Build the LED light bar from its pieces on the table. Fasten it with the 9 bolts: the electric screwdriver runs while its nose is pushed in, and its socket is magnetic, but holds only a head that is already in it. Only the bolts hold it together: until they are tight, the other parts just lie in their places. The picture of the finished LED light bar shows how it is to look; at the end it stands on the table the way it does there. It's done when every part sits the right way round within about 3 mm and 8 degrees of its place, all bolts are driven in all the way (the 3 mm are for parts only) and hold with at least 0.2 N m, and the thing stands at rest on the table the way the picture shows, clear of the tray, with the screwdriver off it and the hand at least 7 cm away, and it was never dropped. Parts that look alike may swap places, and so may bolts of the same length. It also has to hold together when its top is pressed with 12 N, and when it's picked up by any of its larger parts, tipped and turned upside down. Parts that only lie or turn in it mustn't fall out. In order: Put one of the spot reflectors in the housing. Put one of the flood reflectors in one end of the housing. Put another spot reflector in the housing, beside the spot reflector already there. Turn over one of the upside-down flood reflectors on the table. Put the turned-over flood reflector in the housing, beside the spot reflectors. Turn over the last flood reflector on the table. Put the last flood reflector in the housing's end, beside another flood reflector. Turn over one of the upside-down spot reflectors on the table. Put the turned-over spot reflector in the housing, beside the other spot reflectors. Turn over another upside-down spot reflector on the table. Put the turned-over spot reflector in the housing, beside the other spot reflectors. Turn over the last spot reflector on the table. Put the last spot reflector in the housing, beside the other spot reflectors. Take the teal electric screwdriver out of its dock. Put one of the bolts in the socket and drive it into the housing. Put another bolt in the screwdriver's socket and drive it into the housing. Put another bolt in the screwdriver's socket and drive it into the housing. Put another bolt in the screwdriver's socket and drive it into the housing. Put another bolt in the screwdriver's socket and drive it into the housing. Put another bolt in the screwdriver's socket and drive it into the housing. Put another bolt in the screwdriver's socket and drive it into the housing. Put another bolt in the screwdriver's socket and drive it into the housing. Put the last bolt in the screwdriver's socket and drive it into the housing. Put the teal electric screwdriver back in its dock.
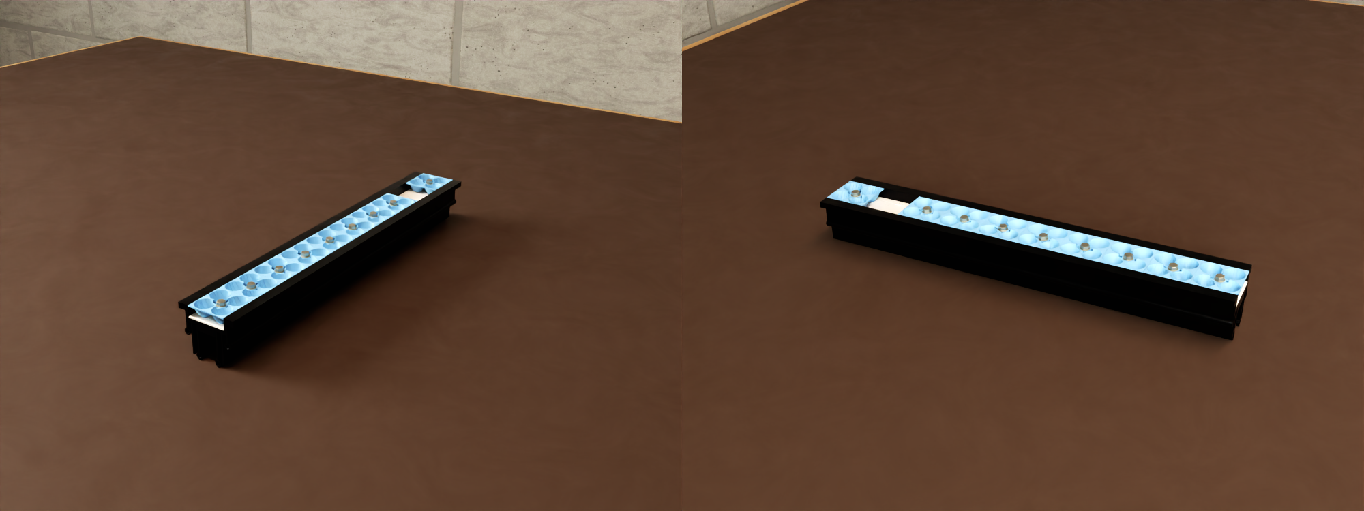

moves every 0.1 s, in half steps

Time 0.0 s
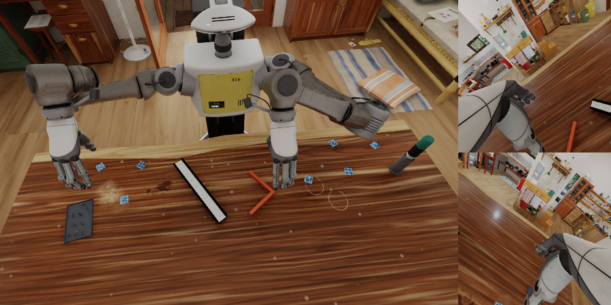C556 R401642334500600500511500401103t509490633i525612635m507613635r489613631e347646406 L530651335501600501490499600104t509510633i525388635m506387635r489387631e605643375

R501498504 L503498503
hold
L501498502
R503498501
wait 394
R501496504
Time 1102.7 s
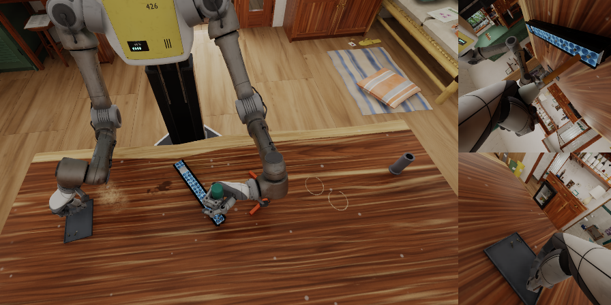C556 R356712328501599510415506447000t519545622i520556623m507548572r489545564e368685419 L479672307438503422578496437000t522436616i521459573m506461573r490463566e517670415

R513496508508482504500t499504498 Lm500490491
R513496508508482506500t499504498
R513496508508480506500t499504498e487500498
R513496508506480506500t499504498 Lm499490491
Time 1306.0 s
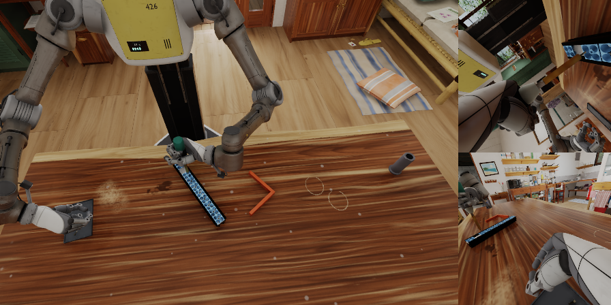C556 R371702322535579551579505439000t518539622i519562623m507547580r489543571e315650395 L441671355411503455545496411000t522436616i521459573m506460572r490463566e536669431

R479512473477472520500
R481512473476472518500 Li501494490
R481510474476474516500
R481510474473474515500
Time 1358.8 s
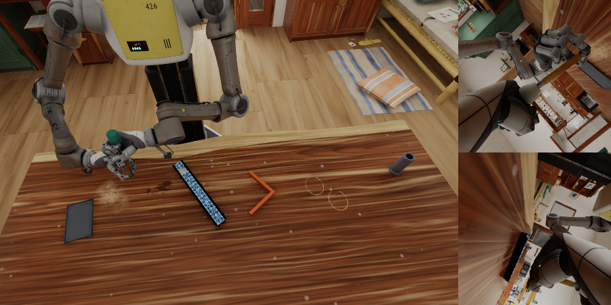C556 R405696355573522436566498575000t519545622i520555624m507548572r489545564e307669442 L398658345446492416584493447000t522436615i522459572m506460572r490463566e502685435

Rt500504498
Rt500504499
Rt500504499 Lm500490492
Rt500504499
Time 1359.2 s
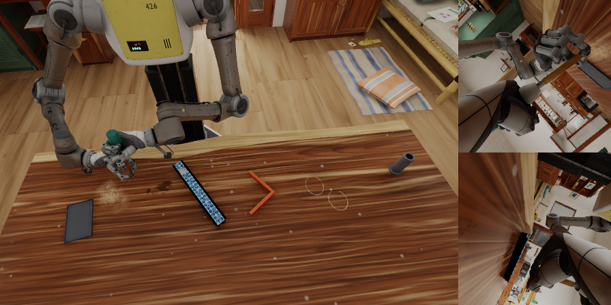C556 R405696355573522436566498575000t519545622i520555624m507548572r489545564e307669442 L398658345446492416584493447000t522436615i522459572m506460572r490463566e502685436

Rt500504498
Rt500504498
Rt500504498 Lr499492494
Rt500504498
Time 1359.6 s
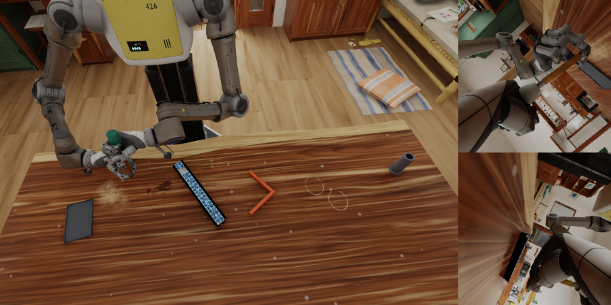C556 R405696355573522436566498575000t519545622i520555624m507548572r489545564e307669442 L398658345446492416584493447000t522436615i522459572m506460572r490463566e502685436

Rt500504498
Rt500504498
Rt500504498
Rt500504498
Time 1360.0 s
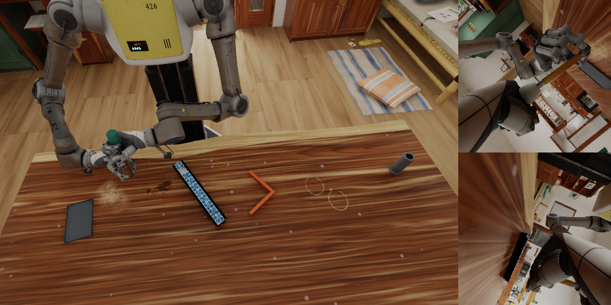C556 R405696355573522436566498575000t519545622i520555624m507548572r489545564e307669442 L398658345446492416584493447000t522436615i522459572m506460572r490463566e502685436

Rt500504498
Rt500504499
Rt500504499 Lm501490492
Rt500504499
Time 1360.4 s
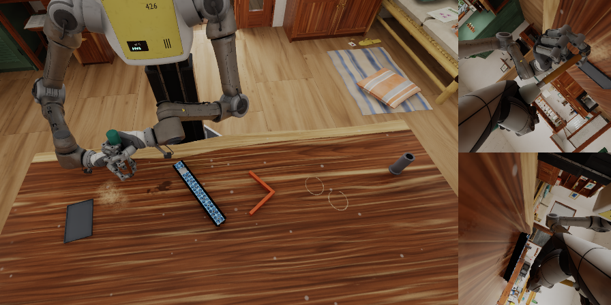C556 R405696355573522436566498575000t519545622i520555624m507548572r489545564e307669442 L398658345446492416584493447000t522436615i522459572m506460572r490463566e502685435

Rt500504498
Rt500504498
Rt500504498 Lr499493493
Rt500504498
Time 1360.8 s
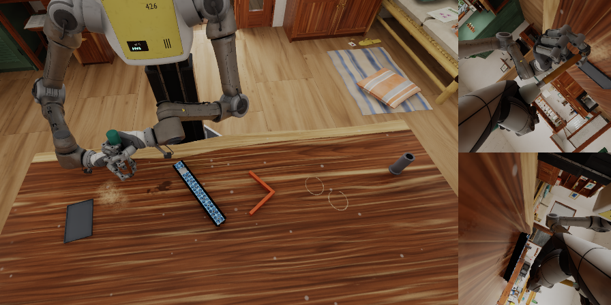C556 R405696355573522436566498575000t519545622i520555624m507548572r489545564e307669442 L398658345446492416584493447000t522436615i522459572m506460572r490463566e502685436

Rt500504498 Lm500490491
Rt500504498 Li501494490
Rt500504498
Rt500504498
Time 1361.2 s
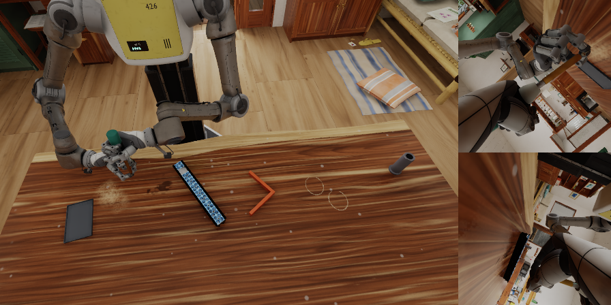C556 R405696355573522436566498575000t519545622i520555623m507548572r489545564e307669442 L398658345446492416584493447000t522436615i522459572m506460572r490463566e502685435

Rt500504498 Lm499490492
Rt500504499 Lr500492493
Rt500504499
Rt500504499
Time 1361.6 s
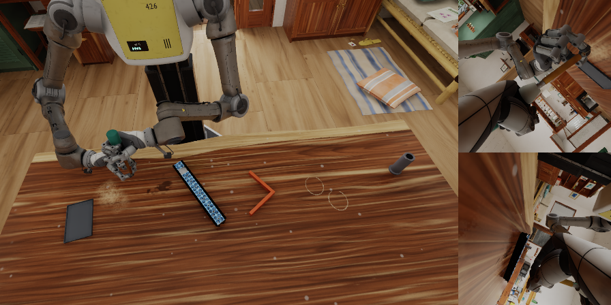C556 R405696355573522436566498575000t519545622i520555624m507548572r489545564e307669442 L398658345446492416584493447000t522436615i522459572m506460572r490463566e502685436

Rt500504498
Rt500504498
Rt500504498
Rt500504498
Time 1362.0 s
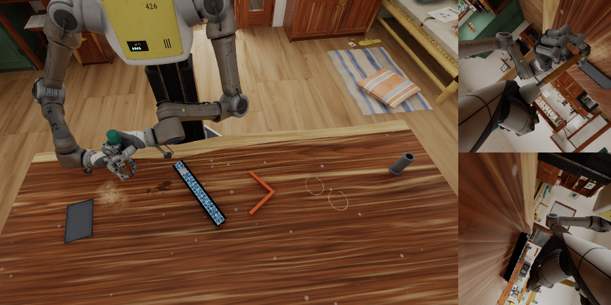C556 R405696355573522436566498575000t519545622i520555624m507548572r489545564e307669442 L398658345446492416584493447000t522436615i522459572m506460572r490463566e502685436

Rt500504498
Rt500504498 Lm500490492
Rt500504498
Rt500504498
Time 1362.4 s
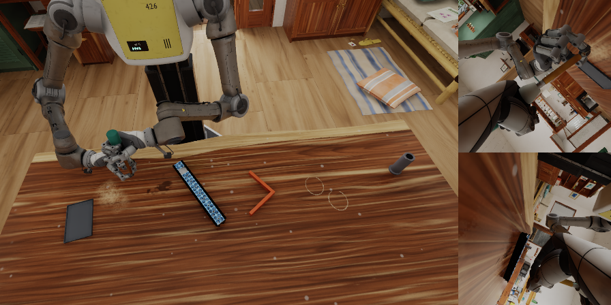C556 R405696355573522436566498575000t519545622i520555623m507548572r489545564e307669442 L398658345446492416584493447000t522436615i522459572m506460572r490463566e502685436

Rt500504498 Lr499492494
Rt500504499
Rt500504499 Li500494490
Rt500504498
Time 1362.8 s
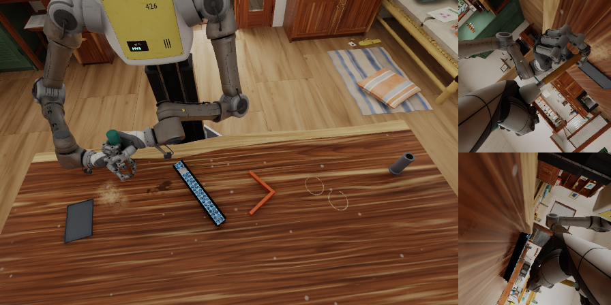C556 R405696355573522436566498575000t519545622i520555624m507548572r489545564e307669442 L398658345446492416584493447000t522436615i522459572m506460572r490463566e502685436

Rt500504498
Rt500504498
Rt500504498
Rt500504498
